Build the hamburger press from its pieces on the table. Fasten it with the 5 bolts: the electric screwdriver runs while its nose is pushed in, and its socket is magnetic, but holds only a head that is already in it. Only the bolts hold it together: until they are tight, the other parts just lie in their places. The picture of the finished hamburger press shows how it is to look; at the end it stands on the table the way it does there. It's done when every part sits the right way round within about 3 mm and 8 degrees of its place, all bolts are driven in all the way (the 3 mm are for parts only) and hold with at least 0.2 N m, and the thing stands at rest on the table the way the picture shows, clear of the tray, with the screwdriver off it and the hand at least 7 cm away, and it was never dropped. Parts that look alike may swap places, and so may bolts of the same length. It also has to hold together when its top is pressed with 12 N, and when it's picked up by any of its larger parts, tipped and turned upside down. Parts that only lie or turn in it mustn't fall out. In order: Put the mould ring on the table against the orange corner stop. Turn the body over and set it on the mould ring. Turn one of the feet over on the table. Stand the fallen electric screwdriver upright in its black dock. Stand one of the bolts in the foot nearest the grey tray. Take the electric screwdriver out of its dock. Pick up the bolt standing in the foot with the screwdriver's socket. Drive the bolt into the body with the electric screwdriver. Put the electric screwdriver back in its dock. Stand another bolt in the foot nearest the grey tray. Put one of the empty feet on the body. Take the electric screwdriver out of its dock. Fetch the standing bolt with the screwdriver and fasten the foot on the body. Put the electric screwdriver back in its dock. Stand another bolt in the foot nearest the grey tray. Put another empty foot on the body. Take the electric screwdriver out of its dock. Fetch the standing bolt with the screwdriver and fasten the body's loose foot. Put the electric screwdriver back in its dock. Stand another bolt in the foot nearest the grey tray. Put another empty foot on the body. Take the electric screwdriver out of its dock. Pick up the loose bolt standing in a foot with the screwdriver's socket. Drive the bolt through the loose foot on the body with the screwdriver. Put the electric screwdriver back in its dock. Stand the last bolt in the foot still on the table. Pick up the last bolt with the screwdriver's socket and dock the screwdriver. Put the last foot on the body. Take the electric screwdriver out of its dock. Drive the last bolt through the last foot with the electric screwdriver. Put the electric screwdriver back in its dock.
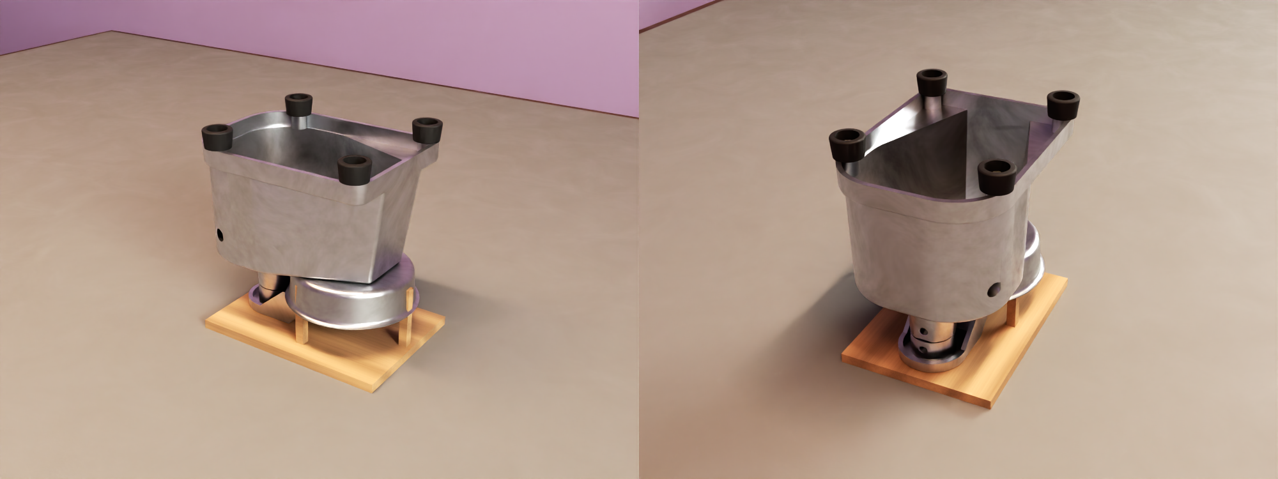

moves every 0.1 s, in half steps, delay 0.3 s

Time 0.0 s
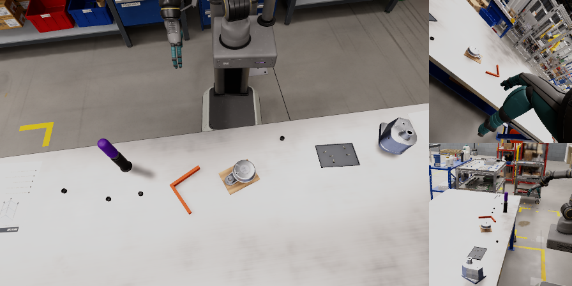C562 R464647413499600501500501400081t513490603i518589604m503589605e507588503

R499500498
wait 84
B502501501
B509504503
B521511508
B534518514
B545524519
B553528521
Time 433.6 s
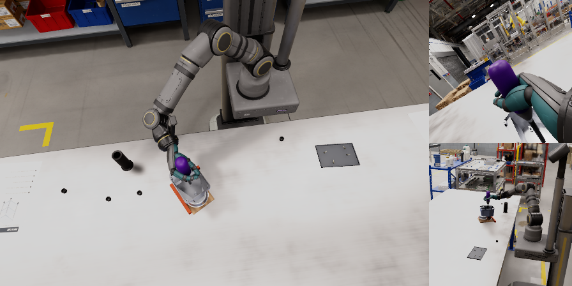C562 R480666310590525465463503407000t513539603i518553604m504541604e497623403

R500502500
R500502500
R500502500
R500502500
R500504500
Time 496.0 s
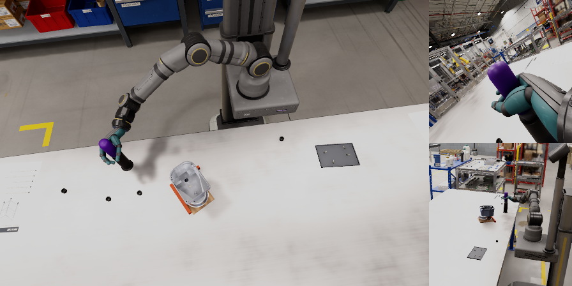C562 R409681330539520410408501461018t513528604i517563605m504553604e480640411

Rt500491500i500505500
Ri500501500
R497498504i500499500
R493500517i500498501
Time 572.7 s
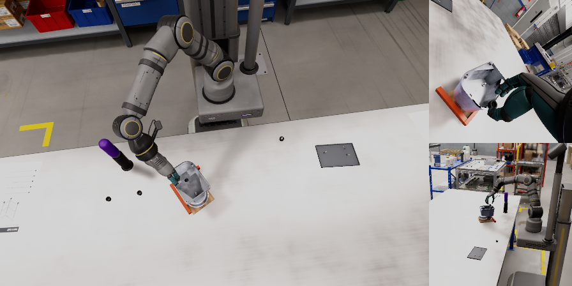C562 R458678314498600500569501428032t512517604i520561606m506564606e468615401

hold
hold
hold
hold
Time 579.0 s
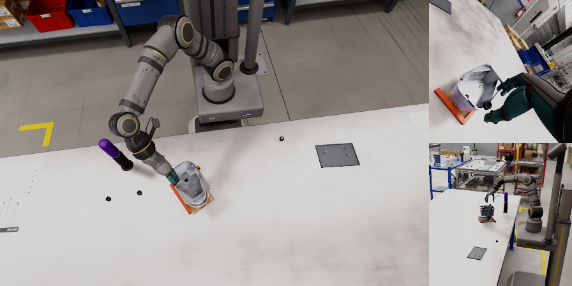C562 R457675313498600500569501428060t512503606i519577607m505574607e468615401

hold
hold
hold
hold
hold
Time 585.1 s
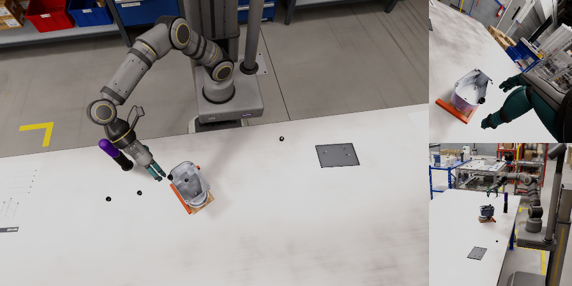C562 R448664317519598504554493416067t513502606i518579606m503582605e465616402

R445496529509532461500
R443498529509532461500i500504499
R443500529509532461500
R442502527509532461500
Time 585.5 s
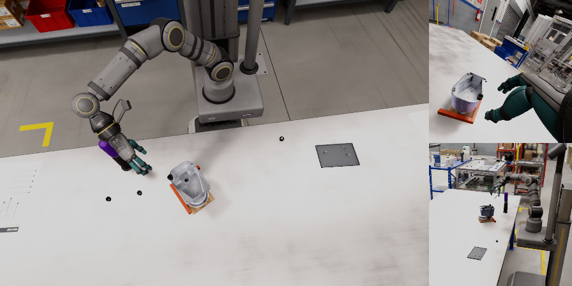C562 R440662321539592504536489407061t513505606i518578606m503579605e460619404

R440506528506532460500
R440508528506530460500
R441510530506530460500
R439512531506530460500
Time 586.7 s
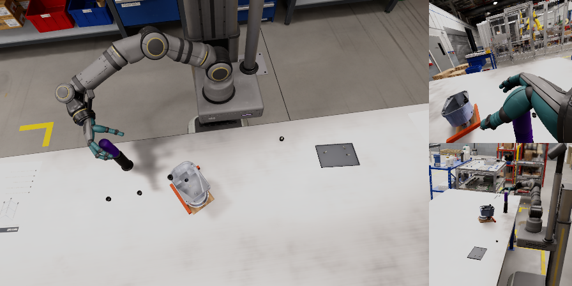C562 R412665336584549478478494403072t513497605i518581605m503581605e444633411

R481552510
R497540504
hold
R504508498500500500500
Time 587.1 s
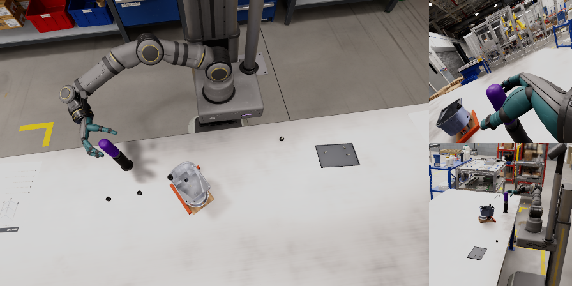C562 R403672341589531466465499406072t513497605i518581605m503581605e439641414

R502502499
hold
hold
hold
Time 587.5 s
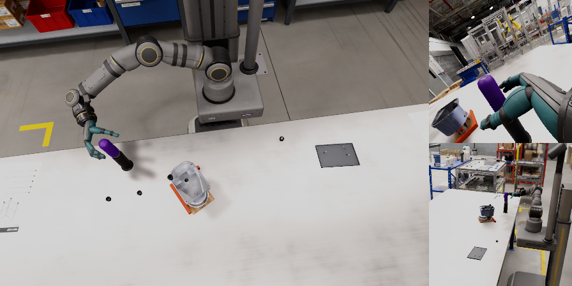C562 R402677341589529464463500407072t513497605i518581605m503581605e438643415

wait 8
R506504494
R511508492502500499500
R520516487
R527520483504500498500
R532524480
R535524481504500500500
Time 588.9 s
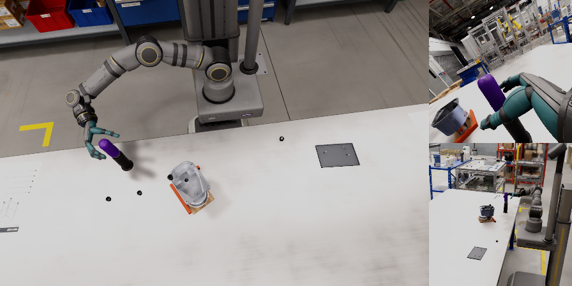C562 R403678341589528465463501407072t513497605i518581605m503581605e438643415

R536518483
R535510485t500501500i500498500m500498500
R531504486t500504500i500496500m500495500
R526500488i500496500
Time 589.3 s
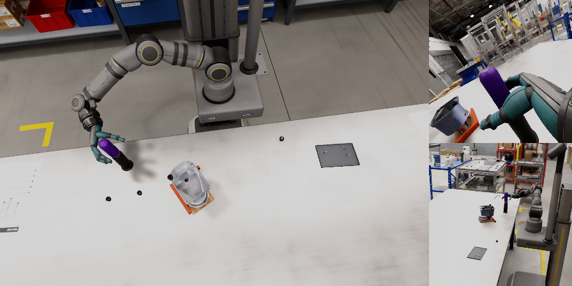C562 R407681338589528465463502407072t513497605i518581605m503581605e439641414

Ri500496500m500496500
R509498495t499503500
Rt500507500i500495500m500497500
Rt501521499i500486500m500492499
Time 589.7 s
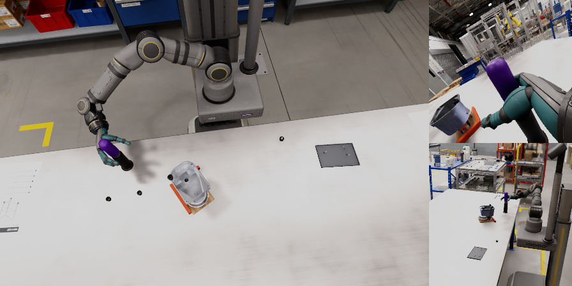C562 R412683336589529465463503407065t513500605i518578605m503577605e441638414

Rt502533495i500478498m500488498
Rt500495499i500504499m500502500
Rt499492500i500504500m500500501
Rt499497501i500497500m500496501
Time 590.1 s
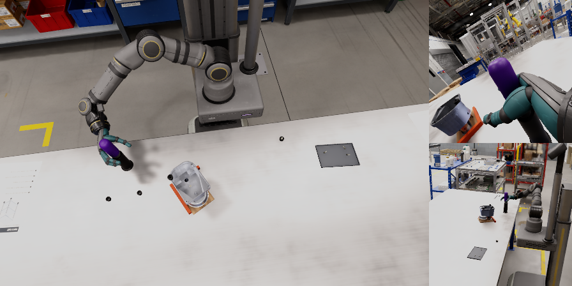C562 R413683336589529465463503407052t513508605i518571606m503573605e441637414

Rt499503500i500495500m500495500
Rt500505500i500495500m500495500
Rt500505500i500495500m500495500
Rt500504500
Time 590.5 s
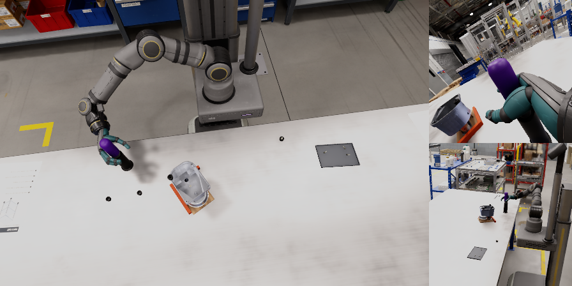C562 R413683336589529465463503407042t513513604i518567605m503569605e441637414

Rt500504500i500495500m500495500
Rt500504500i500501500m500495500
Rt500504500i500501500m500495500
Rt500504500m500495500
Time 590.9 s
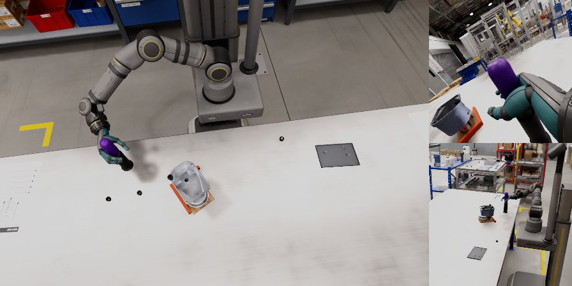C562 R413683336589529465463503407028t513520605i518559605m503562605e441637414

Rt500504500m500495500
Rt500504500m500495500
Rt500504500m500495500
Rt500504500m500495500
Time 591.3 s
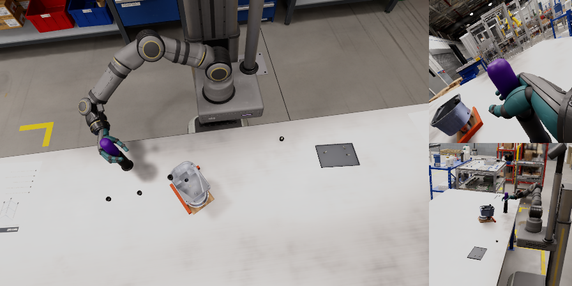C562 R413683336589529465463503407021t513524605i518559605m503557605e441637414

Rt500504500m500495500
Rt499504500m500495500
Rt499505500m500495500
Rt500505500m500495500
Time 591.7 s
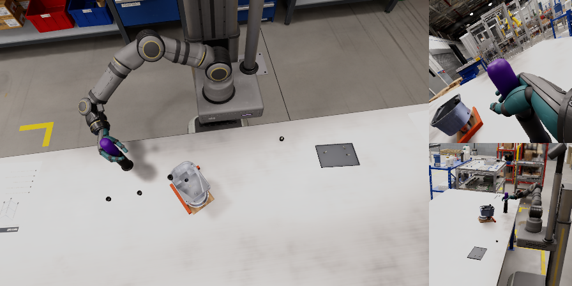C562 R413683336589529465463503407014t513529605i518559605m503551605e441637414

Rm500495500
Rt501503498i500497499m500499499
Rt501506497i500494499m500499498
Rt501509496i500492498m500499498
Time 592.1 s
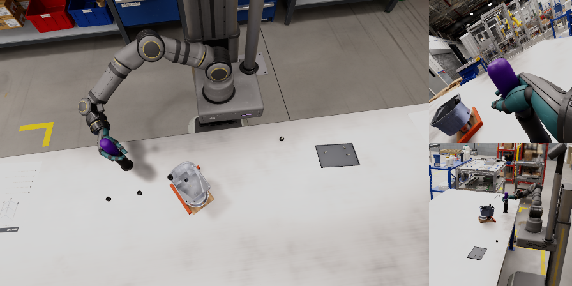C562 R413683336589529465463503407006t513533605i518559605m503545606e441637414

Rm500498499
Rt500504498i500497499
Rt499503499i500499500m501497499
hold
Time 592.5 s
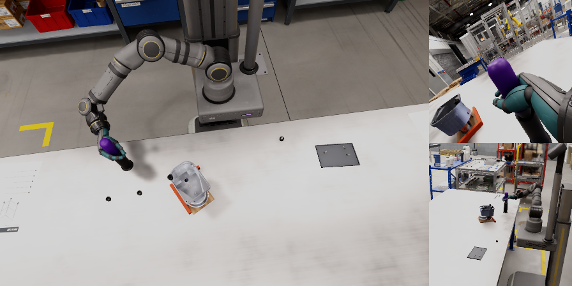C562 R413683336589529465463503407000t514539602i518553604m503543604e441637414

hold
hold
hold
hold
hold
hold
hold
hold
hold
Rt499503499
hold
hold
hold
hold
hold
hold
hold
hold
Rt498502499
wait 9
Rt499502500
hold
R502488499t499503499i500498500
R502468499t499505499m500497499
R502440499t499505498
R500414500i500498499m500497498
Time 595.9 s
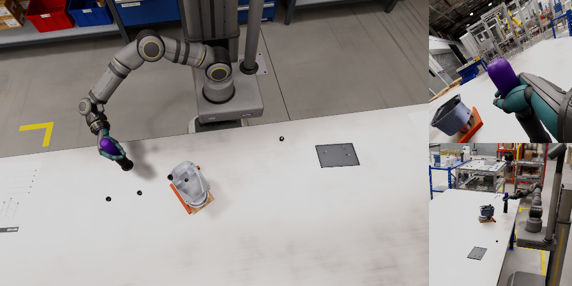C562 R413683336589529465463503407000t513538603i518552604m504542604e441637414

R499398498
R499392498
R501396497t499504499
R504404498i500499500
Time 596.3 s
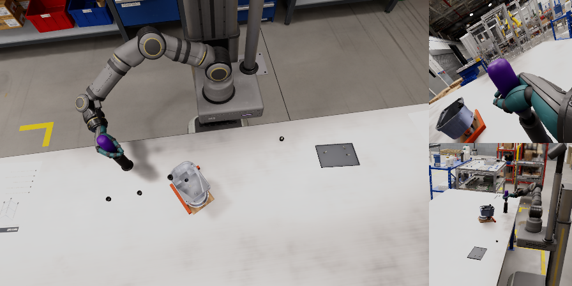C562 R413676336589528465463503407000t513539603i518552604m504541604e443634415

R509418500500498500500
R521432500500494500500
R538454502500486500500
R558476503498476501500m500498499
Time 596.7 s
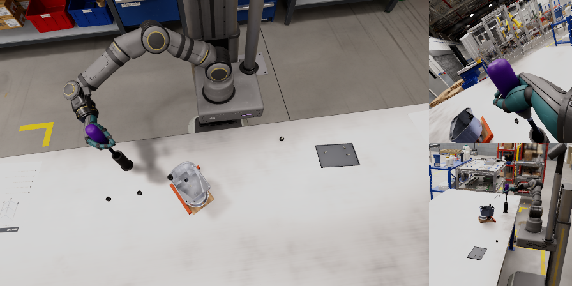C562 R413659336589529465463503407000t513539603i518551603m504541603e447628415

R573500504497468499500
R580516505497464499500
R580526505497462499500e500502496
R576530506498462501500
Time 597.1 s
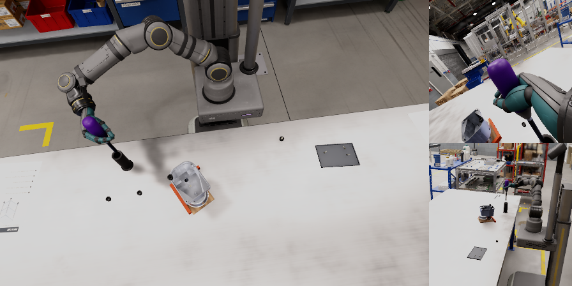C562 R418651336591528470468503405000t513538603i518551604m504541603e450625415

R575532507498462501500
R573534508500462500500
R575536507500460500500
R574536506500460500500
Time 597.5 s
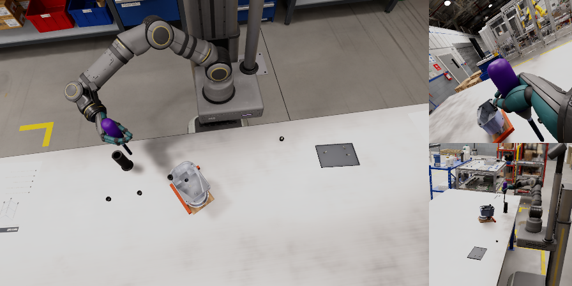C562 R431654337596527489488502401000t513538603i518551604m504541603e450625414

R574538503498462501500
R574540503498462501500
R574540503497464499500
R570540503500466500500
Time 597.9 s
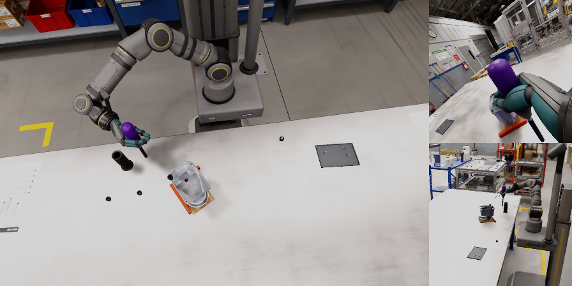C562 R442660339596527509509501400000t513538603i518551604m504541603e450626412

R563536502500472500500
R556532502500480500500
R541522500498488501500
R525512500
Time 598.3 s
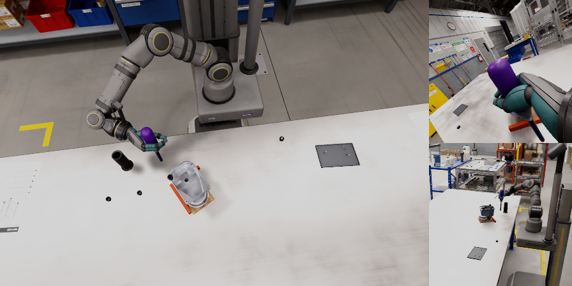C562 R454666340592526528529500404000t513538603i518551604m504541603e450627408

hold
hold
hold
hold
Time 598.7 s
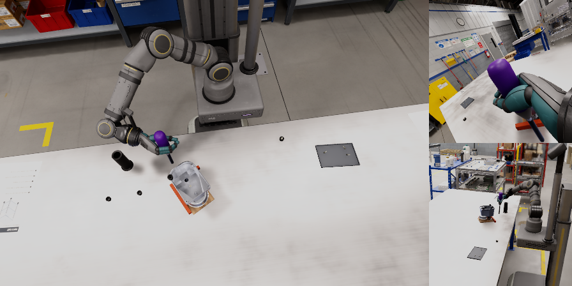C562 R461671341590526536537500407000t513538603i518551604m504541603e450627406

hold
B499502500
B498508500
B495517500
B493527500
B490535500
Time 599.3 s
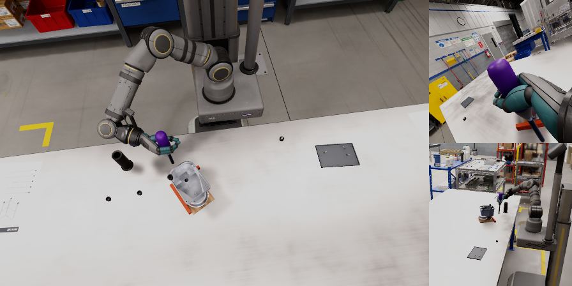C562 R462671341589526536538500407000t513538603i518551604m504541603e450627406

B488543500
B485551500
B484558500
B482563500
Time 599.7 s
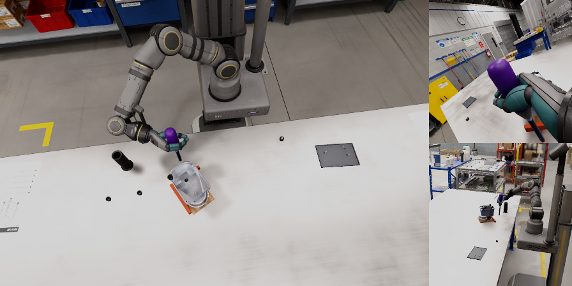C562 R471671344589526536538500407000t513538603i518551604m504541603e459627410

B481567500
B480571500
B479573500
B479574501
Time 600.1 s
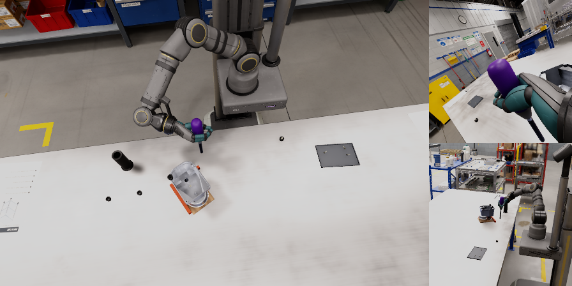C562 R492671352589526536538500407000t513538603i518551604m504541603e481627418

B479574501
B479574500
B480571500
B481568500
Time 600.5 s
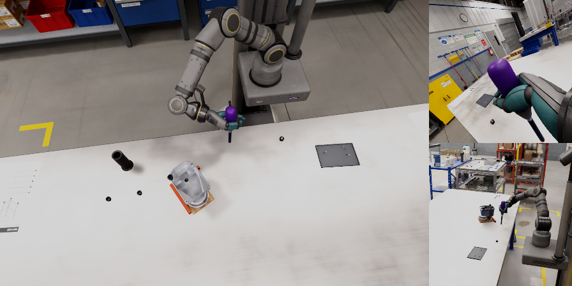C562 R520671363589526536538500407000t513538603i518551604m504541603e508627429

B482563500
B484558500
B486551500
B488543500
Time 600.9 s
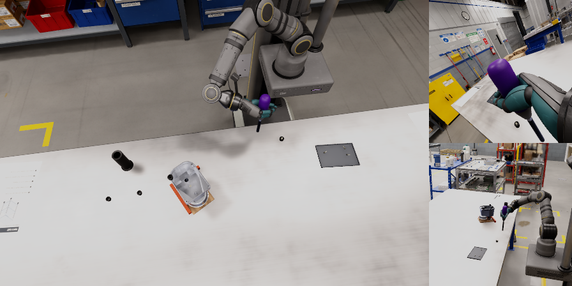C562 R547671374589527536538500407000t513538603i518551604m504541603e536627439

B490535500
B492527500
B495518500
B497509500
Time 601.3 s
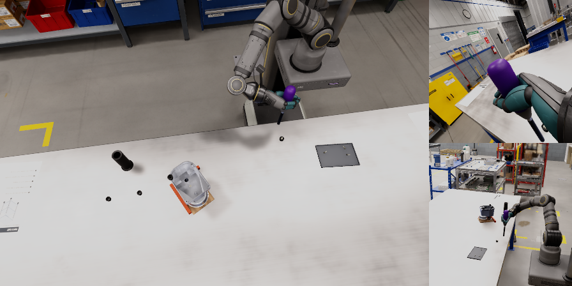C562 R568671382589527536538500407000t513538603i518551604m504541603e556627447

hold
hold
hold
R502498499
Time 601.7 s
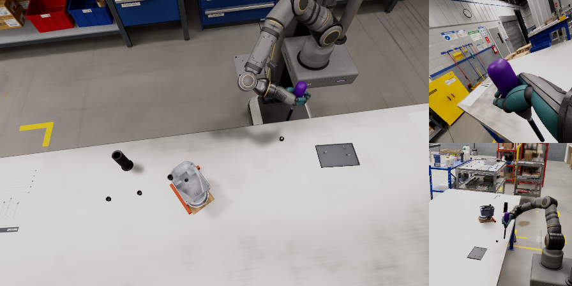C562 R576671385589527536538500407000t513538603i518551604m504541603e564627450

hold
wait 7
Rm500498500
hold
Rm500498499
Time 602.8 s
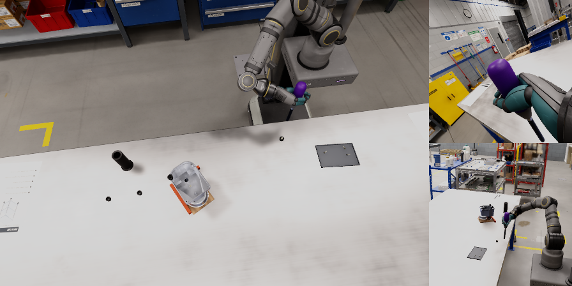C562 R575671385589526536538500407000t513538603i518551604m504542604e564627450

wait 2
R501492497
R500478496
R498466483
R493464458
R488476431500498500500
R486498415
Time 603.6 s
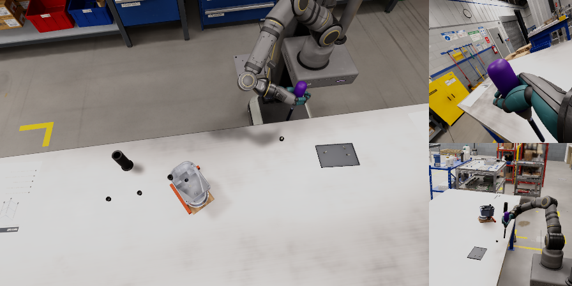C562 R575669385589526536538500407000t513538603i518551604m504542604e564627450

R486520415500498500500
R488540427
R491550446
R494550467
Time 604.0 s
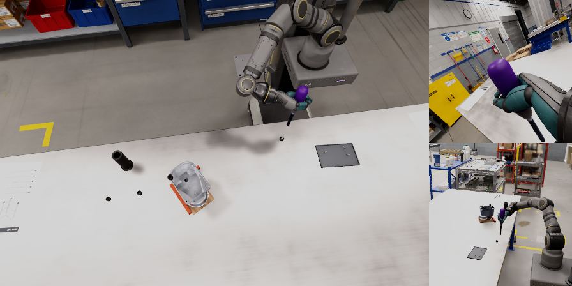C562 R573666375589526537539500408000t513539603i518551604m504542604e563631445

R496542484
R499524494499500503500
hold
R500502500
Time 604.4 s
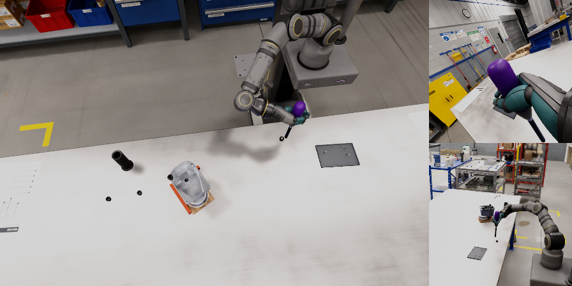C562 R572674366589526538539500408000t513539603i518551604m504542604e561641436

hold
hold
hold
hold
hold
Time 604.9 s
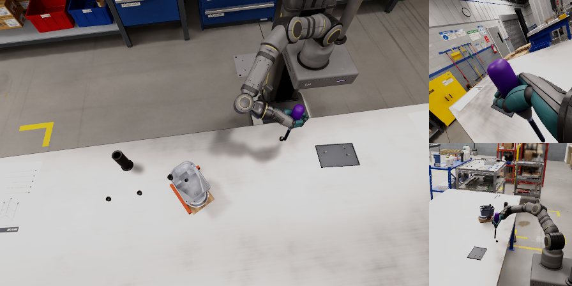C562 R571676366589527538539500408000t513539603i518551604m504542604e560643435

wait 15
Rt500504499
hold
hold
hold
hold
hold
hold
hold
hold
hold
hold
R500500500500500500500
R497502504502500499500
R495504507
R493506513504500500500
R492508515504500500500
R494508515504500500500
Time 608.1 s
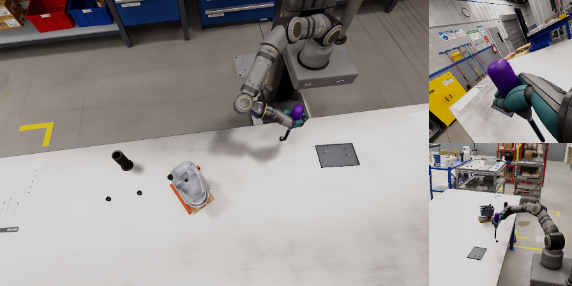C562 R571677366589526538539500408000t513538603i518551604m504542604e560643435

R494508510504500500500
R498508505
R498506501
hold
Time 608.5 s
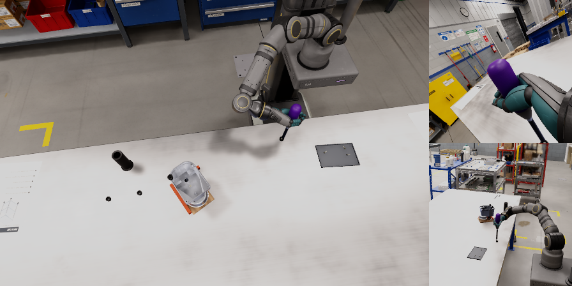C562 R570678368589524538539502408000t513538603i518551604m504542604e559643436

hold
hold
hold
Rt499505498
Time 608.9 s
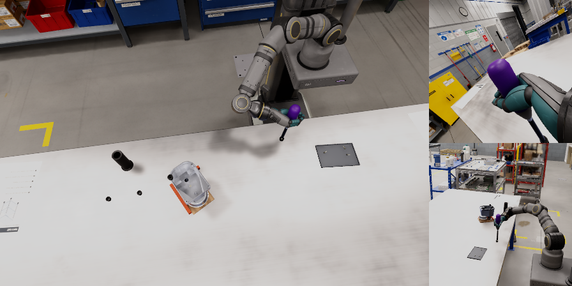C562 R570679369589524539539503408000t513538603i518551604m504542604e559644436

hold
hold
Rt499504499
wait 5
R502500499
R502502499
hold
R500502500
R500502500
R500502500t500505498
R500502500
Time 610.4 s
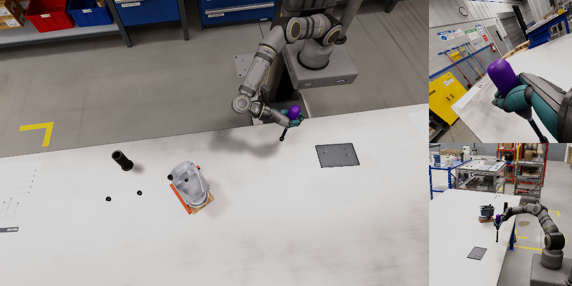C562 R570680369589524539539503408000t513538603i518551604m504542604e559644436

R500502500
R500498500t499504499
Rt499503499
hold
